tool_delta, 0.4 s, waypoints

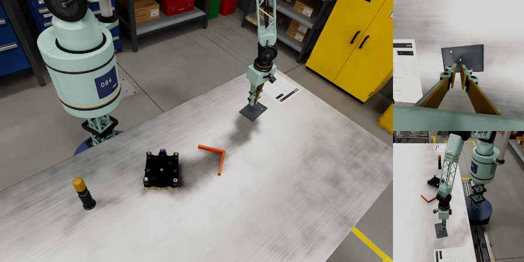R 408 960 1052, 8 99 6, -82 10 -56, 15. Base. Camera 1011, 7 76 64, 100 -9 0

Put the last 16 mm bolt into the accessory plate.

R502503520500500500500 B500500500
